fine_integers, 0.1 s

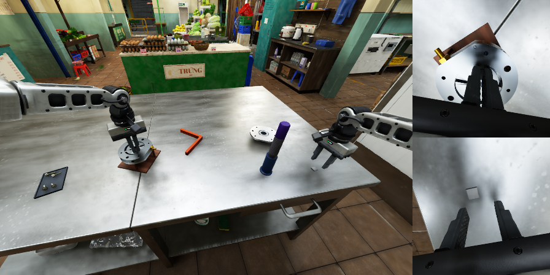R 520 -455 34, -1 1 -100, 94 35 0, 39. L 538 275 86, -3 1 -100, -54 84 2, 5. Base. Head 0 40. Camera 125 0 488, 77 0 -64, 0 -100 0
51990,-45480,3369,-17898,-25692,-85,3908,53846,27506,8582,8812,-29853,-224,467,0,0,0,16,6981

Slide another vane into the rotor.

51986,-45484,3265,-17898,-25688,-78,3908,53740,27503,8083,8735,-29930,-248,24,0,-6,2,24,6986
